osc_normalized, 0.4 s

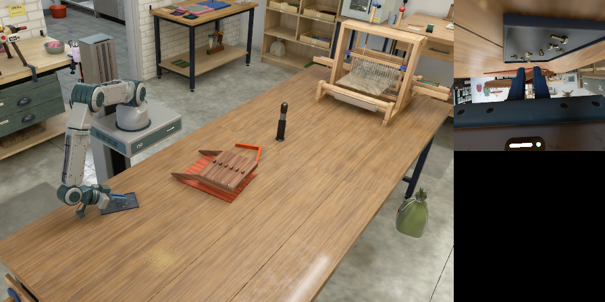R 344 -316 795, 20 84 -51, -97 23 0, 12. Base. Camera 1400 -1061 1863, -50 67 -55, 79 62 4

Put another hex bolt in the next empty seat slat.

[0.035, 0.145, -0.073, 0.010, 0.000, -0.007, 0.78, 0.000, 0.000, 0.000]
